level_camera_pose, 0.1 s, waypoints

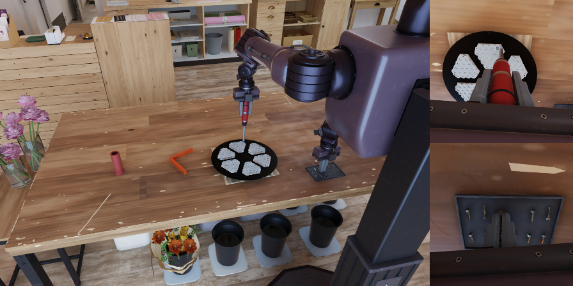R 477 869 1027, 0 100 0, 93 0 37, 2. L 134 677 1209, 0 100 0, 98 0 20, 29. Base. Camera 1644, -1 58 82, 100 1 0
R619717507500600500593500537002 L534669552500600500598500520029 B500500500

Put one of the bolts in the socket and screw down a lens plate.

R619717507500600501593500536000 L534669552501600500598499520000 B500499500
